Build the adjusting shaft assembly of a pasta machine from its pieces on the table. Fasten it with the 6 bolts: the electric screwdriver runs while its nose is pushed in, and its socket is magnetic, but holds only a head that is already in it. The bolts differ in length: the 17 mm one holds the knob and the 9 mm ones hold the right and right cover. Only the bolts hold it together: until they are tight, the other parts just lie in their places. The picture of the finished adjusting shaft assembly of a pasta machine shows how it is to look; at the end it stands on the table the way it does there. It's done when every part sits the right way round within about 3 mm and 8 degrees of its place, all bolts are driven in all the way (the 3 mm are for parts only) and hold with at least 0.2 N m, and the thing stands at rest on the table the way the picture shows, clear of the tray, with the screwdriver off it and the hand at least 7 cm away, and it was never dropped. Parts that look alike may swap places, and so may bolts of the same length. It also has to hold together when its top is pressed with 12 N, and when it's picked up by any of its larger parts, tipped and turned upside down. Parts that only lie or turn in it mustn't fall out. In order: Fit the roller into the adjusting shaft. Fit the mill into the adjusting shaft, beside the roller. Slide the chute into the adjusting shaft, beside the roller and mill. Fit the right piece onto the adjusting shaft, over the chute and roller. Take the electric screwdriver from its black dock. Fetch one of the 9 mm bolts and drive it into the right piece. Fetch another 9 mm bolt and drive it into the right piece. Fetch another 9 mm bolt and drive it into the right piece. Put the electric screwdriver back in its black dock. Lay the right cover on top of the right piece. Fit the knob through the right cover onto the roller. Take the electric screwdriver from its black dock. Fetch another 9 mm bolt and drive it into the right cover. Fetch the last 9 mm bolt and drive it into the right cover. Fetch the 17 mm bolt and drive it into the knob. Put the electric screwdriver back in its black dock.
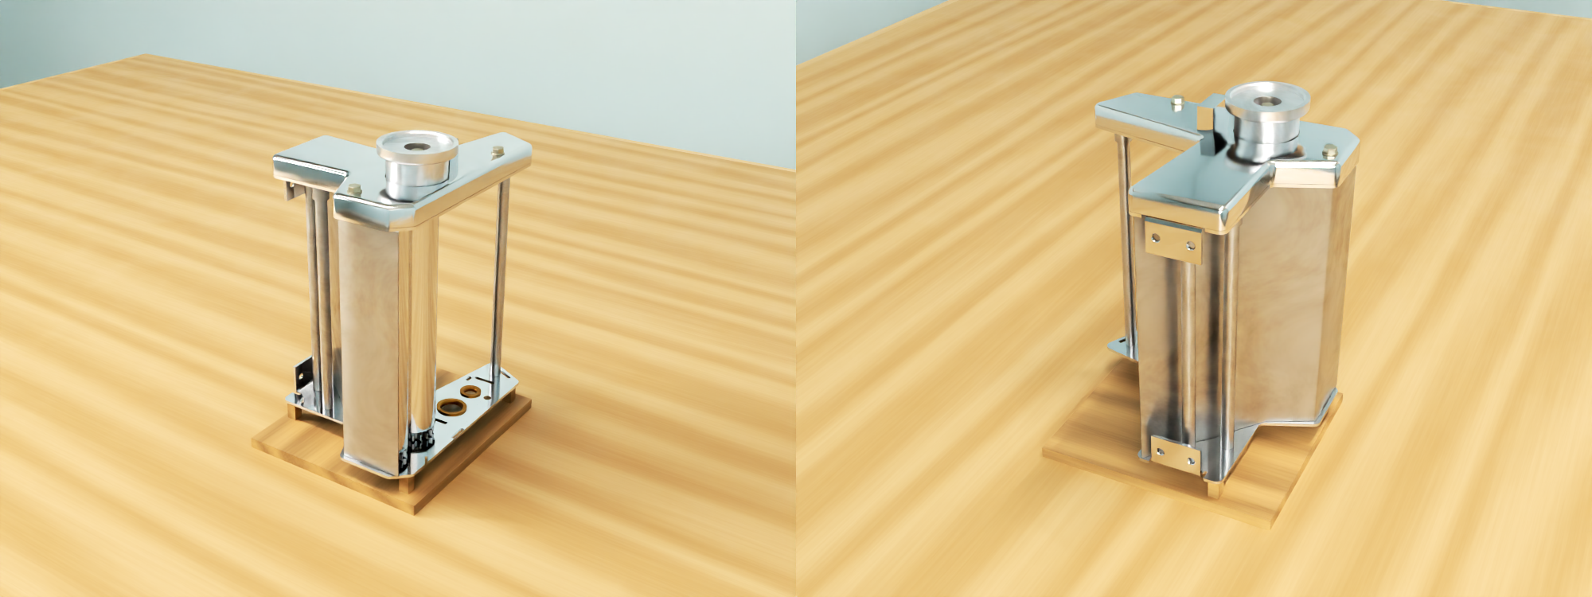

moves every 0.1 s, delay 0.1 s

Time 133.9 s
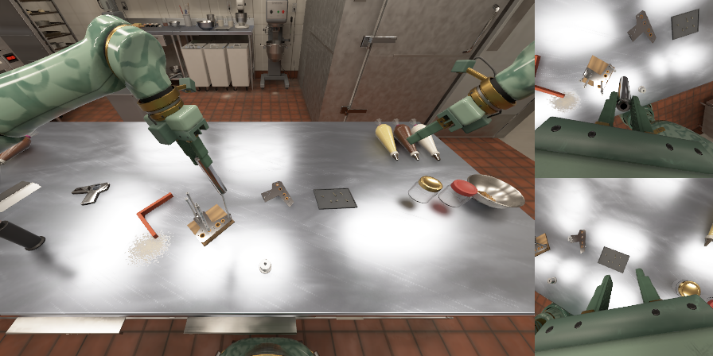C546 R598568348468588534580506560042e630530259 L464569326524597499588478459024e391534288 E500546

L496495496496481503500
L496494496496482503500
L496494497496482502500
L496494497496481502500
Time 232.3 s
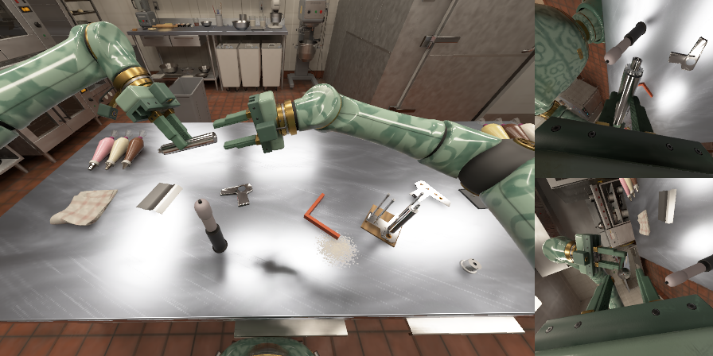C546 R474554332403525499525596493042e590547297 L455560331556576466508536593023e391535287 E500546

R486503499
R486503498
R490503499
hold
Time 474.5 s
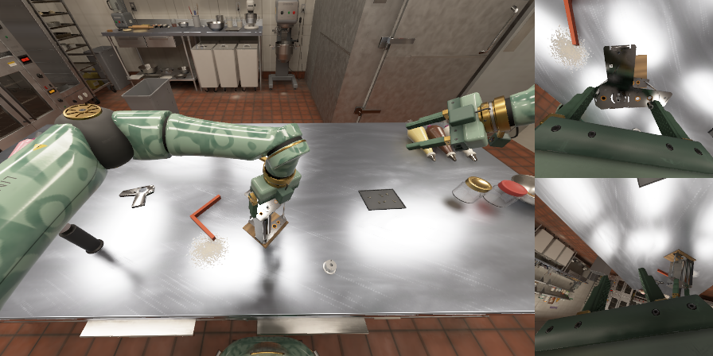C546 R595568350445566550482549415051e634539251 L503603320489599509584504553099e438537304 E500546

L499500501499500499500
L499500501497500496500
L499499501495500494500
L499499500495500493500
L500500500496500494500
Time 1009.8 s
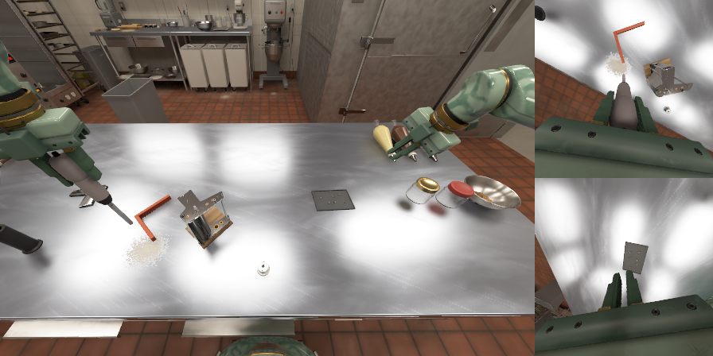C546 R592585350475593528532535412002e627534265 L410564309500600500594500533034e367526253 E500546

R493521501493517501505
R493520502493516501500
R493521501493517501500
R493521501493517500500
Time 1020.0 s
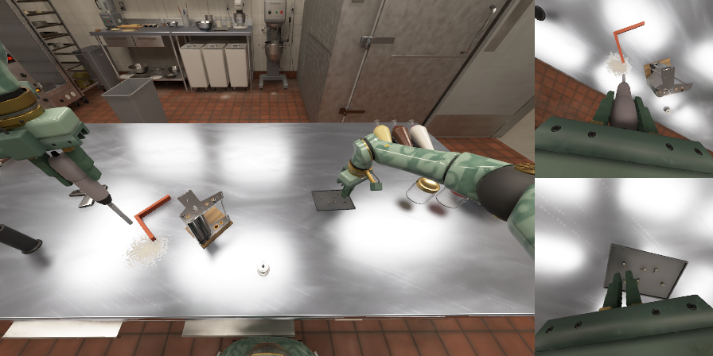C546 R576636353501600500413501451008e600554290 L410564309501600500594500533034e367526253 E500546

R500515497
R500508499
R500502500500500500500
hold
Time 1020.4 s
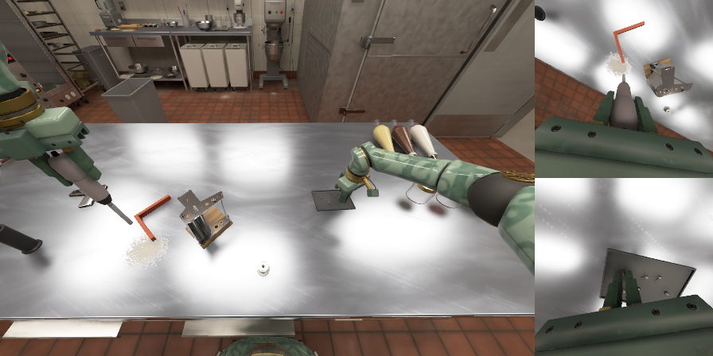C546 R575642352500600500413500451008e599558290 L410564309500600500594500533034e367526252 E500546

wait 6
R500500500
R500501500
hold
R499500499
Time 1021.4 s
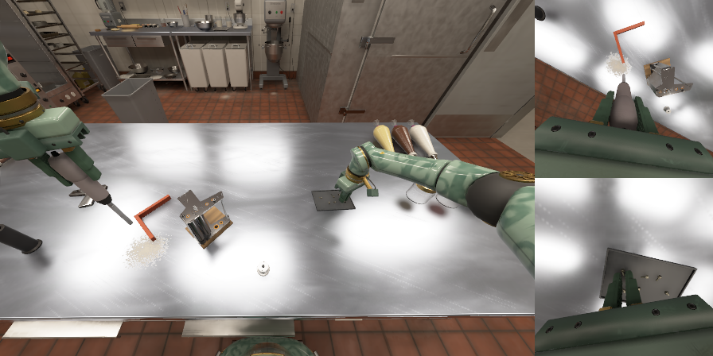C546 R575642352500600500413500451008e599558290 L410564309501600500594500533034e367526253 E500546

R499500499
R500501499
R500501499
R500502500
R500500500
hold
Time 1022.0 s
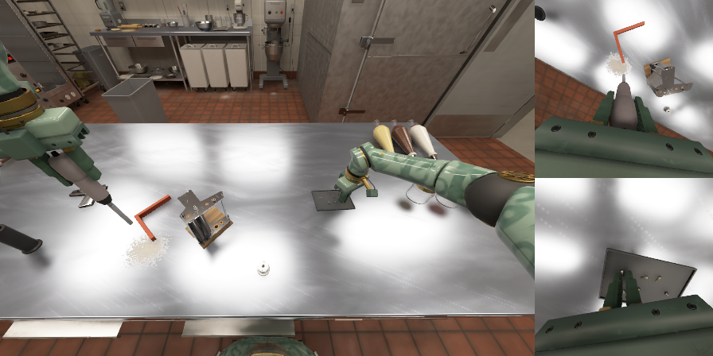C546 R575643352500600500413500451008e599559290 L410564309501600500594500533034e367526253 E500546

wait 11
R500500499
hold
hold
R500501499
R500501499500500500492
hold
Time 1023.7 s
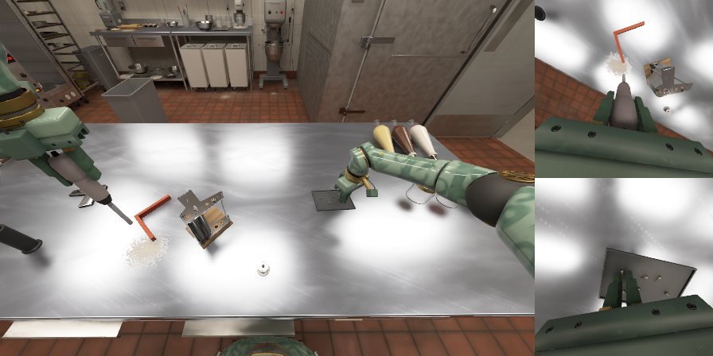C546 R575643352500600500413500451008e599558290 L410564309501600500594500533034e367526253 E500546

hold
hold
hold
hold
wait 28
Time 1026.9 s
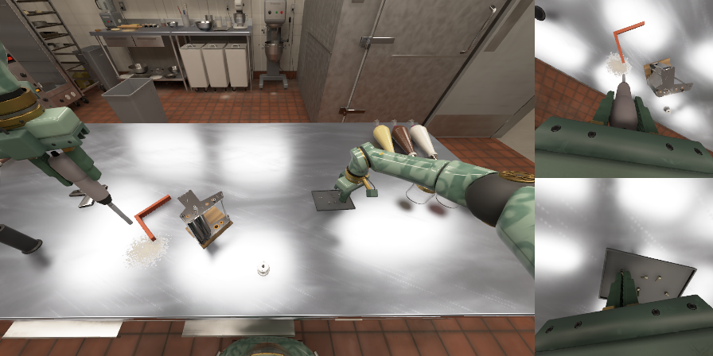C546 R575643352500600500413500451002e599558290 L410564309501600500594500533034e367526253 E500546

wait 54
R500499499 L501498500
R500491499 L504496502499502499500
R499481499500499501500 L508494505498503497500
R496472498500495501500 L510493506498503496500
R492470497500491502500 L511493506498504496500
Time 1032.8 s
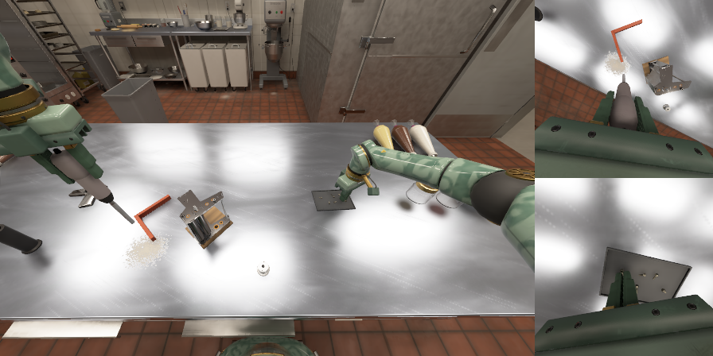C546 R575640352500600500413500451002e600556290 L411563310502600499595499532034e368525254 E500546

R487477495501486503500 L513491508497505496500
R485487493501482504500 L516490510497506495500
R484493493501481504500 L517490511497506494500
R483492493501481504500 L517489511497506494500
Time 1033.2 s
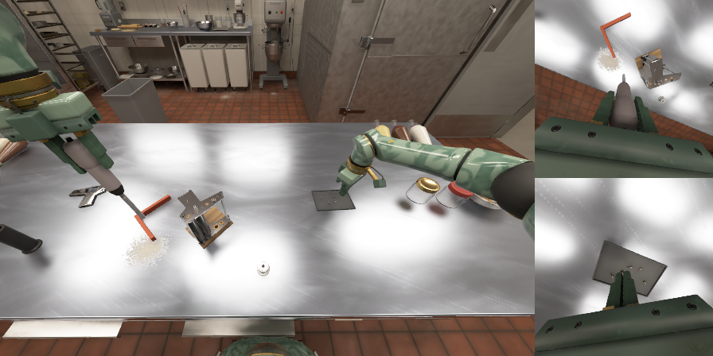C546 R570630350496600501424498435002e604551289 L417560314509599494597493525034e371523260 E500546

R483491493502481504500 L517489511497506494500
R483491493502481504500 L517489511497506493500
R483493493502482504500 L517490511497506493500
R483493493503482504500 L517490510497506493500
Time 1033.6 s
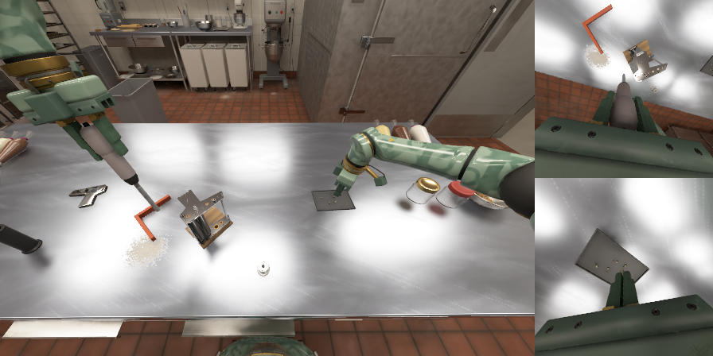C546 R564627348491600501443496418002e605550288 L424556318516598488598486517034e375520267 E500546

R483492493503481504500 L517489509498506494500
R483491492503481504500 L517488509498506493500
R483492492504481504500 L517489510498506493500
R483493493504482504500 L517490511497505493500
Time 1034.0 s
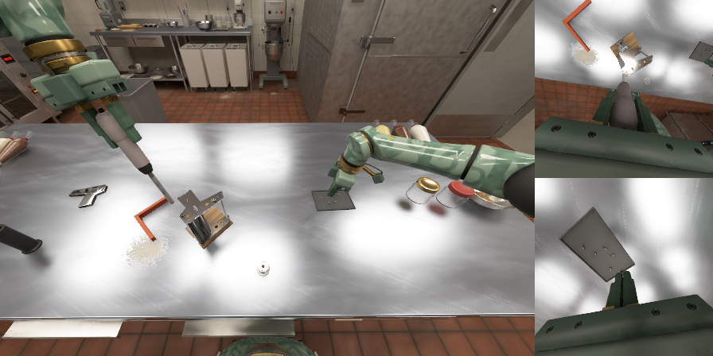C546 R555623345484599502471497404002e606549288 L432552323525595481597476508034e381518273 E500546

R483492493504482504500 L517490510498505493500
R483491493504481503500 L517490510498506493500
R484491493505481503500 L516489510498506493500
R483491494505482504500 L517489511498505493500
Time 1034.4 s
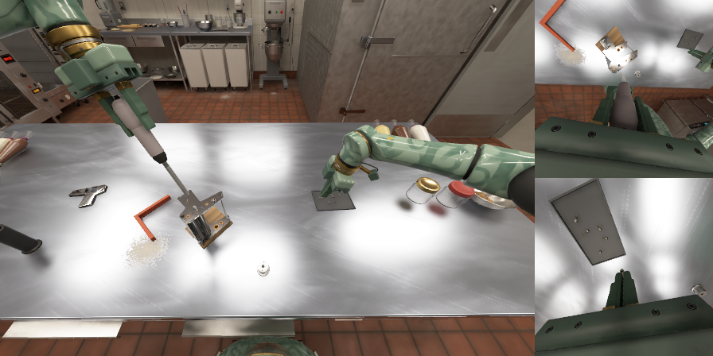C546 R548620342479598503498503400002e606548288 L439548328533591475594466502034e387517280 E500546

R483492494505482504500 L517489511499505492500
R483492494505482504500 L517489511499505492500
R484492493506482503500 L516489511498505492500
R484492492506482503500 L516490510498505493500
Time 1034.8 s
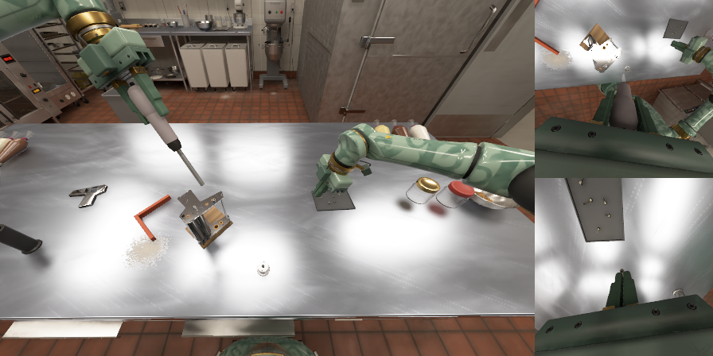C546 R541617340473596504525511404002e606548288 L446544333541586470590456495034e394516285 E500546

R484492492506482503500 L514496505500504495500
R483492493506482504500 L510502500500502497500
R483492492507482504500e499496501 L508505498500501498500
R483492492507482503500 L508506498500501498500
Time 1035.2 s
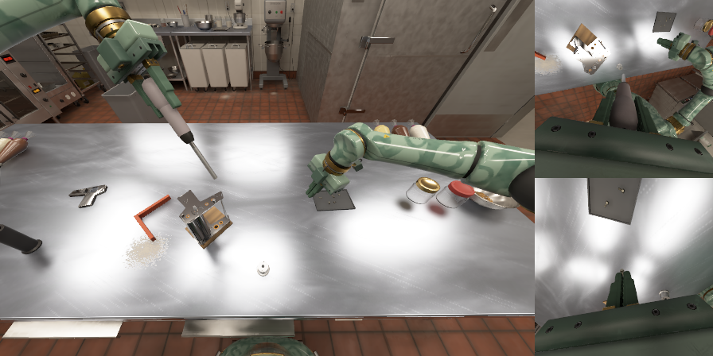C546 R535614337468595505546519413002e605547288 L452542335545583467586450491034e399516289 E500546

R483492492507482503500
R483492493508483503500 L502500498
R483492493508483503500
R483492493508483503500
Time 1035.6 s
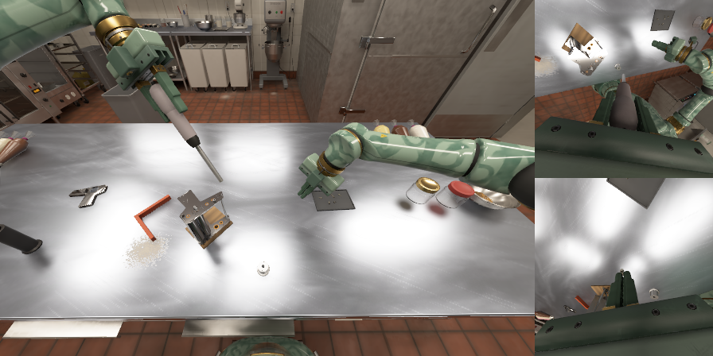C546 R526611334462592505567532433002e604546289 L454544335546582466585448490034e399518290 E500546

R483493494508483504500
R483493494509483504500
R483492493509483503500 L500499499499500500500
R483491492509483503500
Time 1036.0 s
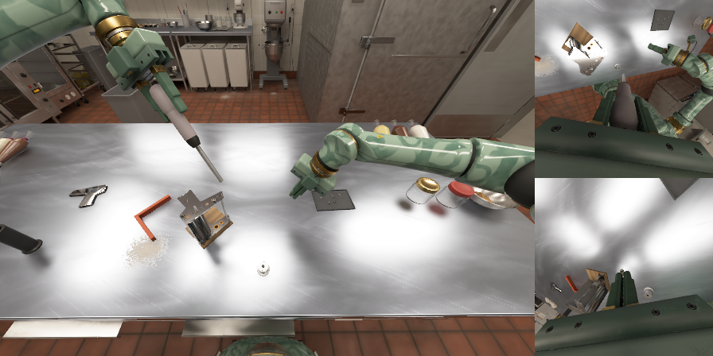C546 R520608332457590506579541454002e603546290 L454544335546582466585448490034e399518290 E500546

R483491493509483503500
R484491493510483503500
R484491493510484503500
R484491492510484502500
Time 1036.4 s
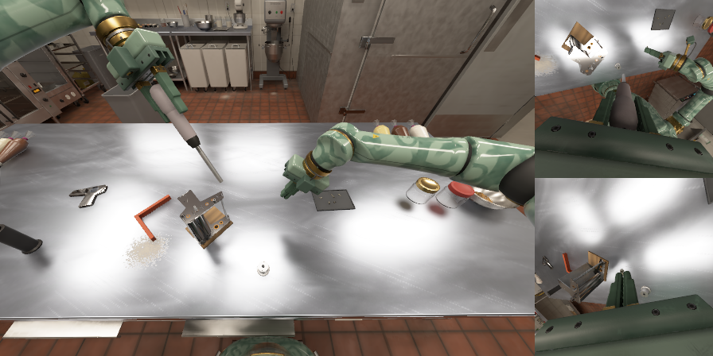C546 R513605330452587507585549481002e602546291 L454544335546582465585448491034e399518290 E500546

R483491492510484502500
R483492493510484503500
R483492493511484503500
R484492493511484503500
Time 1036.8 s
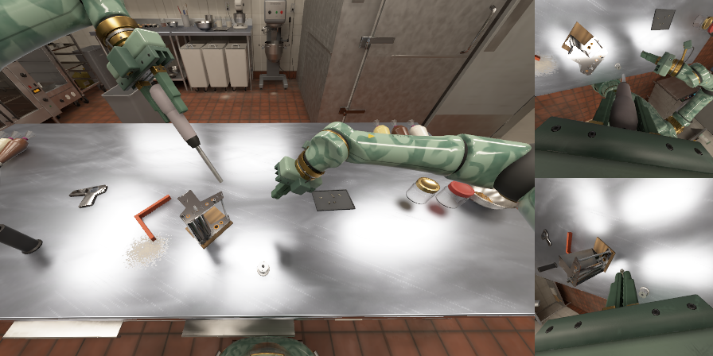C546 R505601326447584507584552512002e599545292 L454544335546582465585448491034e399518290 E500546

R484491493511484503500
R483492493511485503500
R483492493512485502500
R483492493512485502500
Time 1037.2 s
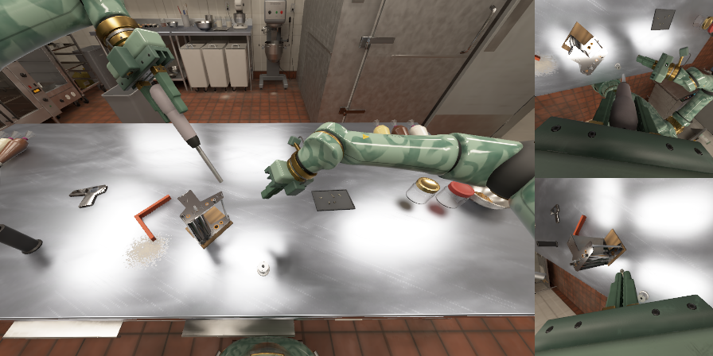C546 R497597324442581508576551540002e597545294 L454544335546582465585448491034e399518290 E500546

R483492493512485503500
R483492493512485503500
R483492493512485502500e492494504
R483492493513486502500
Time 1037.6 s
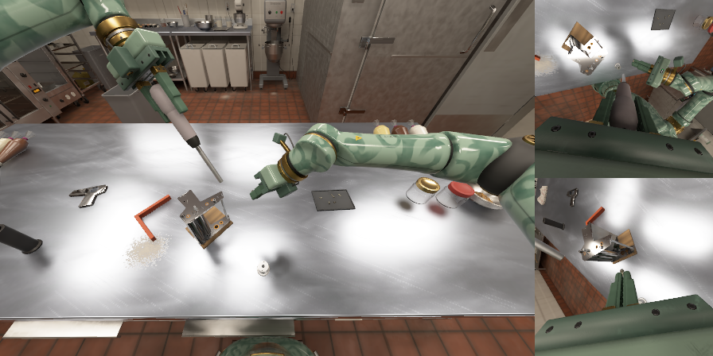C546 R491595322438578509565545561002e594545295 L454544335546582465585448491034e399518290 E500546

R483491493513486503500
R483492492513486503500
R484491493513486502500
R484490494513487502500
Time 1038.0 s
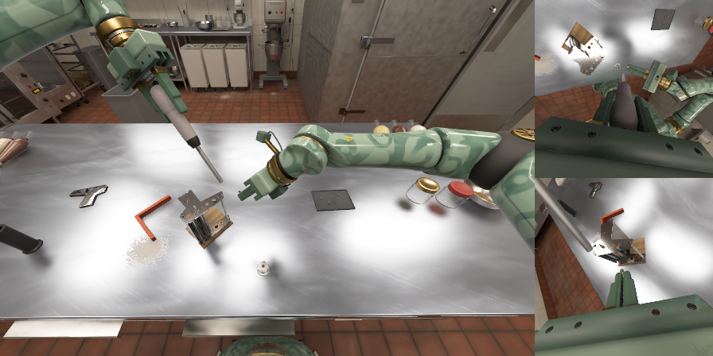C546 R483592319433574509548533581002e590543297 L454545335546582465585448491034e399518290 E500546

R485485499509491502500
R488482503505495501500
R492487503
R497495501
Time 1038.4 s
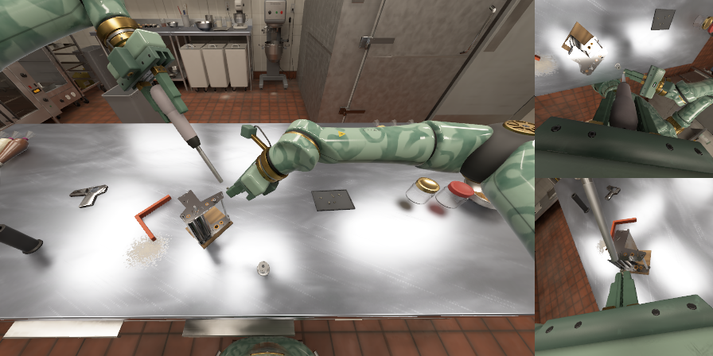C546 R476585318430571510533520592002e586541299 L454545335546582465585448491034e399518290 E500546

hold
R501499499
R501499499
hold
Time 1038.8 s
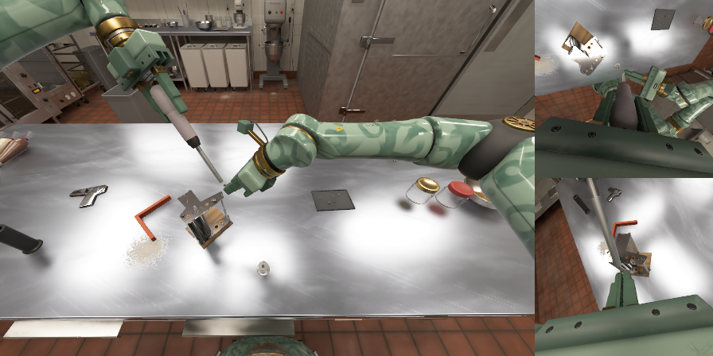C546 R476584319430571510533520592002e585540299 L454545335546582465585448491034e399518290 E500546

hold
hold
hold
hold
hold
hold
R500499499
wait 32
R499498499504498501500
R498496499509495501500
R498496500512493501500
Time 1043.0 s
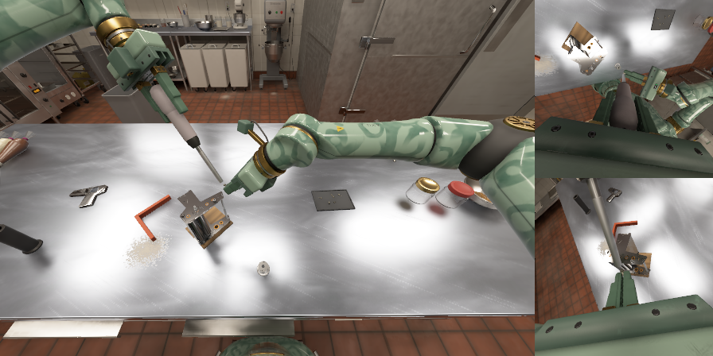C546 R475584318430570510532518593002e585540299 L454545335546582465585448491034e399518290 E500546

R498496501513493499500
R498496502509495499500
R497496501504497499500
R498497501
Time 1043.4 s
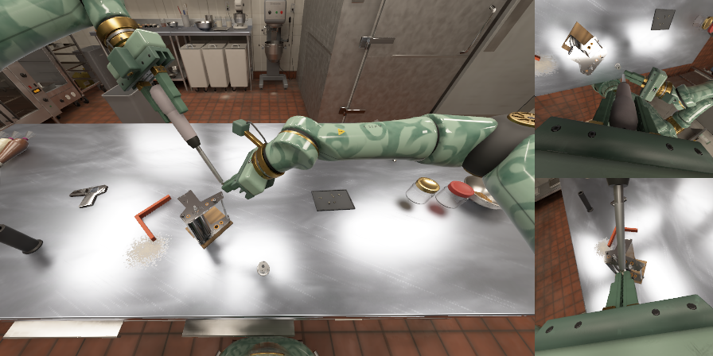C546 R475582319429569515523502597002e585538299 L454545335546582465585448491034e399518290 E500546

R499498501
R500499501
R501498501 L500499499
R502499501
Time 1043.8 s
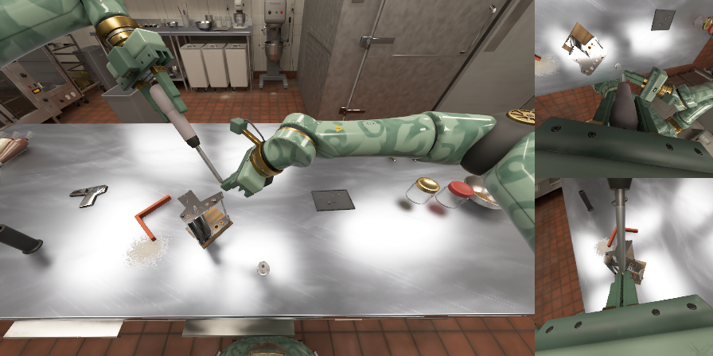C546 R474582320429569515522502598002e584538299 L454544335546582466585448490034e399517290 E500546

R500500502
R499500501497502501500
R500499499493506502500
R501498498490508502500
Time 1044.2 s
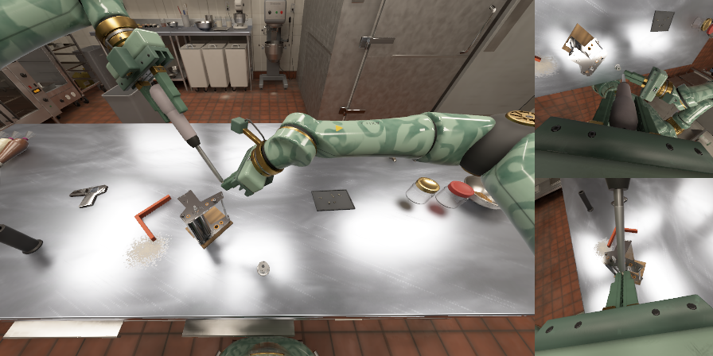C546 R474582320429569514523504597002e585538299 L454544335546582466585448490034e399518290 E500546

R500498497489508502500
R498497497491506502500
R498496498
R498495499
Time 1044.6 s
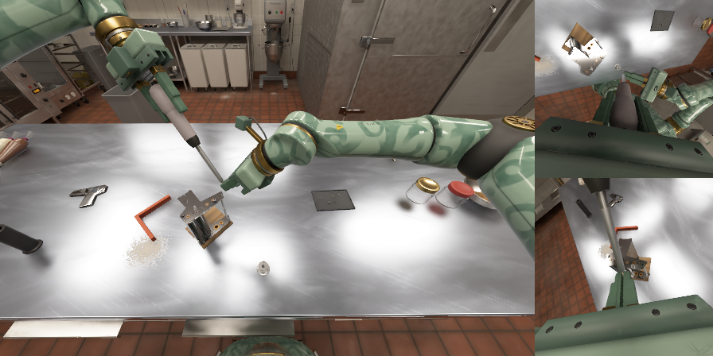C546 R474582319428569511532518593002e585540299 L454544335547582466585448491034e399518290 E500546

R497494500
R497494501
hold
hold
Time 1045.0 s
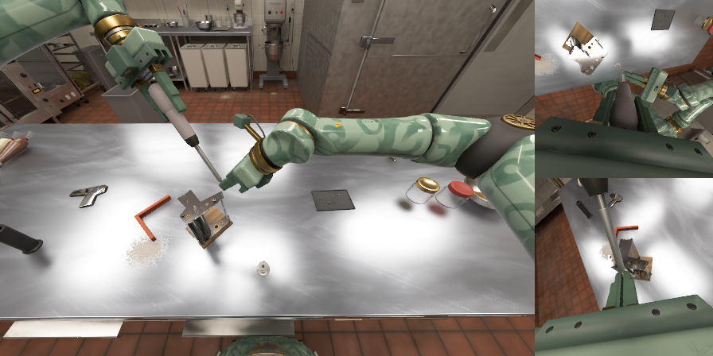C546 R473581319429569511533520592001e584539299 L454544335546582465585448491034e399517290 E500546

hold
R500498499
R501501498
R502501498
R501500499
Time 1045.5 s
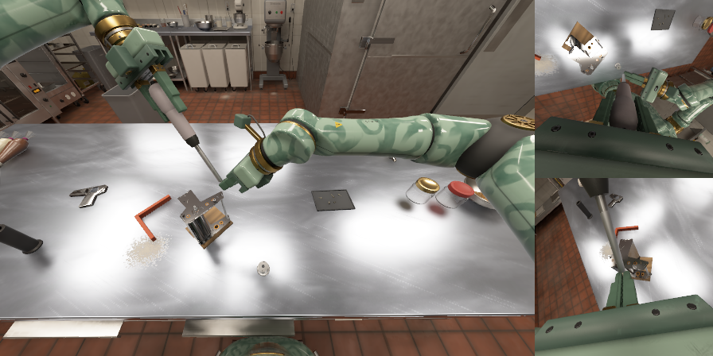C546 R473581319429569511533519592001e584540299 L454544335546582465585448491034e399517290 E500546

hold
hold
hold
hold
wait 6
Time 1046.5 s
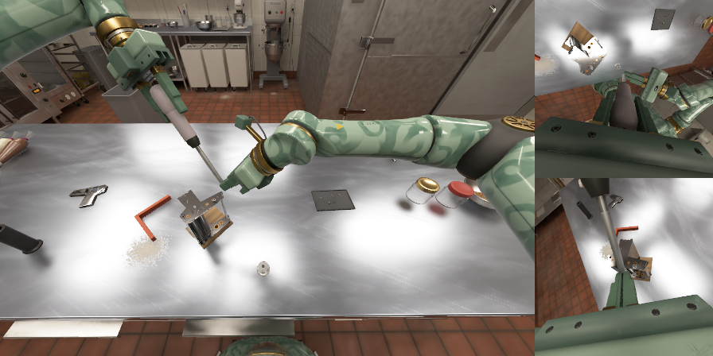C546 R474581319428569511533519593001e585540299 L454544335546582465585448491034e399518290 E500546

hold
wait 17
R501500499
R501501499500500500515
R500501498500500500509
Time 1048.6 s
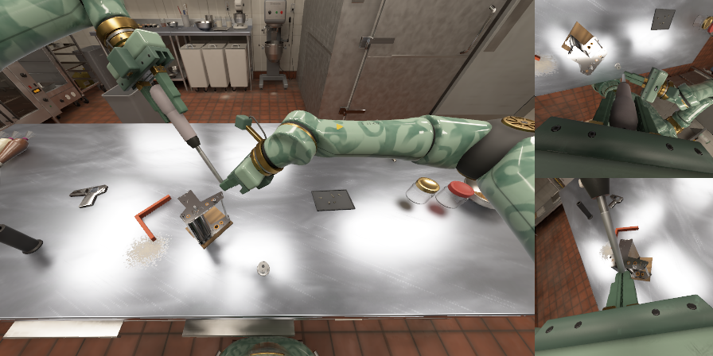C546 R474581319428569511533519593001e585540299 L454545335546582465585448491034e399518290 E500546

R500501499
R500500499
R501500499
R508502495
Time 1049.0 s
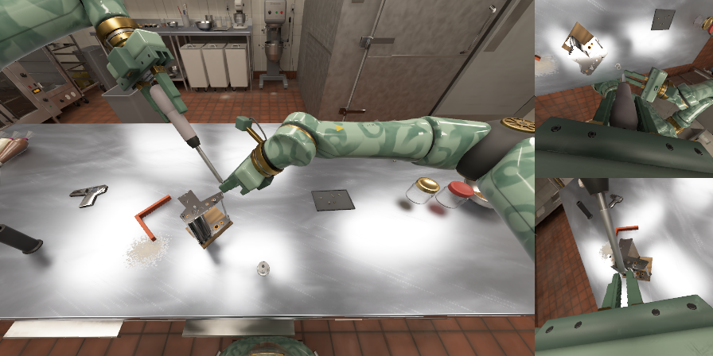C546 R474582319428569511533519593010e585540299 L454545335546582465585448491034e399518290 E500546

R518505492e517499494
R530507495499500498500
R539510502499500495500 L501498499
R543517510498501492500 L500496500501500501500
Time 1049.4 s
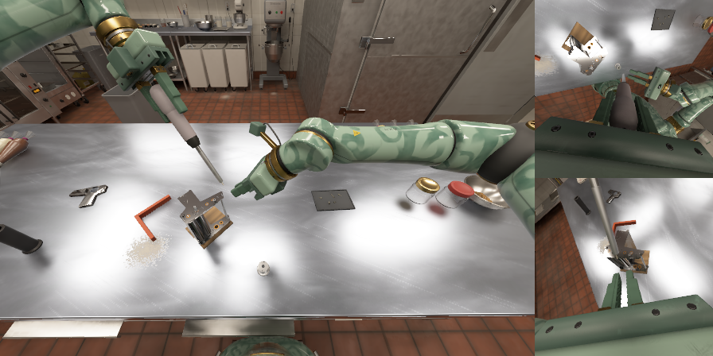C546 R483584317429570511534519592010e591540297 L454544335546582465585448491034e399518290 E500546

R544523516497501490500 L499493501502500502500
R544525519497501489500 L501494500503500504500
R545525521497501489500 L504496499504500506500
R544525521497502489500 L507499497506500508500
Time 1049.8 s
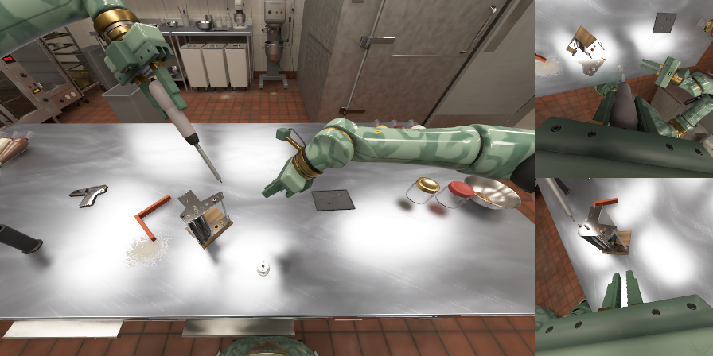C546 R502594324440579509537518591010e601540292 L455543335542585468587452489034e400516290 E500546

R543525519497502489500 L508501496507500509500
R542524519497502489500 L509502496507500509500
R543524520498502489500 L509502496507500509500
R543524520498502489500 L510503496507500509500
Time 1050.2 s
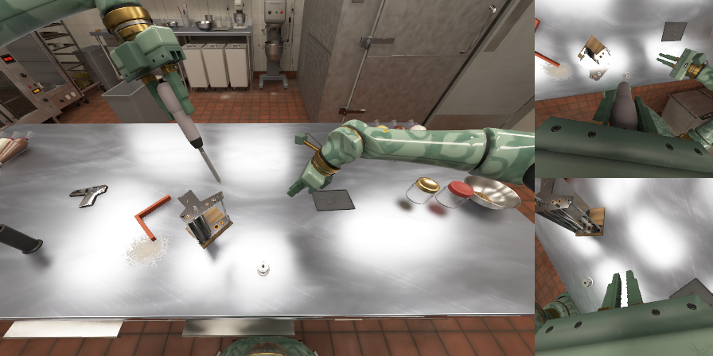C546 R520605333453588507542516589010e605540289 L458544334530593478593466485034e401513289 E500546

R542524518497502489500 L510503496507500510500
R541524518498502489500 L509502496507500510500
R542525519498502489500 L509502496507500510500
R543524520498502489500 L509502496507500510500
